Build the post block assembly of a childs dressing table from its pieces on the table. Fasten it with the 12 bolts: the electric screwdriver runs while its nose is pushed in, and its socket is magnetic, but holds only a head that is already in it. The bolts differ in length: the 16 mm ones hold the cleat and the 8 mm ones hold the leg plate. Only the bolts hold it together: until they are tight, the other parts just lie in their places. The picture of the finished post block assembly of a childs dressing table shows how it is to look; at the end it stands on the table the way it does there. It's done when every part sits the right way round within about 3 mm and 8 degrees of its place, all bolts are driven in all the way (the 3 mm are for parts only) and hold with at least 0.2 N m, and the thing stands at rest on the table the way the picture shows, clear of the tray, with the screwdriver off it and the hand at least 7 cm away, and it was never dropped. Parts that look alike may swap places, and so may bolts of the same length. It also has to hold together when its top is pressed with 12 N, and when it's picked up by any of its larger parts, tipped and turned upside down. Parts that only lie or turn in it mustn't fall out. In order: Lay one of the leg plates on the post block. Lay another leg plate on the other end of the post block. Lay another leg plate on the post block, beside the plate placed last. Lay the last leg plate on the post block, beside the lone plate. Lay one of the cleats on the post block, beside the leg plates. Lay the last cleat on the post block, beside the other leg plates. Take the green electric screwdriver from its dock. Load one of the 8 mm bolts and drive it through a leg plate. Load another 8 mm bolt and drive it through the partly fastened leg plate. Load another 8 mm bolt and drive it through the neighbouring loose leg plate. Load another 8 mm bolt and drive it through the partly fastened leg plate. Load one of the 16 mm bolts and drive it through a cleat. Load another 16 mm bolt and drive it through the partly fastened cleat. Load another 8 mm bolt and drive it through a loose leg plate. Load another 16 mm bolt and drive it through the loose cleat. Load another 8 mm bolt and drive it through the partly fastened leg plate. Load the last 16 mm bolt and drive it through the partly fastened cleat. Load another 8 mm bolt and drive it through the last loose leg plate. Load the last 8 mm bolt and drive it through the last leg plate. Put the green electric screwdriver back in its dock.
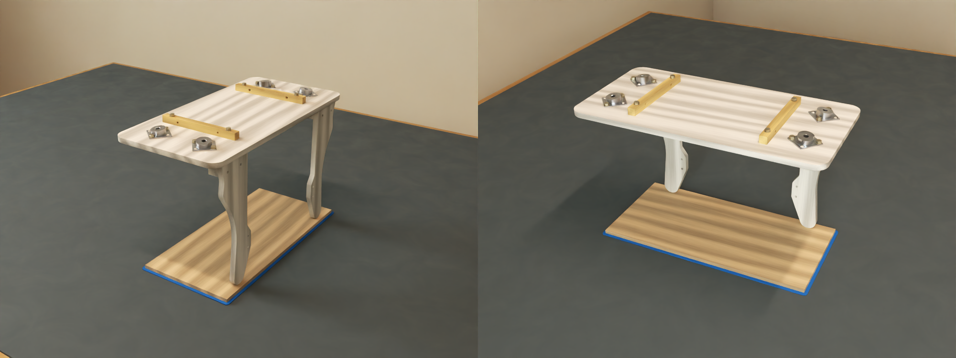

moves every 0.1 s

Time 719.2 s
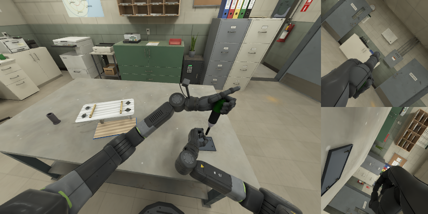C541 R563622329593522528470503595000t518541606i519554607m507544569r490542561l479540556e591617260 L568563319562499422422513438000t565405580i521460575m505461576r489464575l471456576e460599304 E507538

hold
hold
hold
hold
L499498499501500500500
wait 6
L498499499
L498502499
L498504499
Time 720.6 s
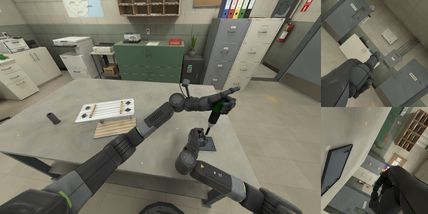C541 R563622329593522528470503595000t518541606i519554607m507544569r490542561l479540556e591617260 L568563319562499422422513438000t565405580i521460575m505461576r489464575l471456576e460599303 E507538

Rt499500500 L498504499
L498503499
R499498499 L499502500
L499501500
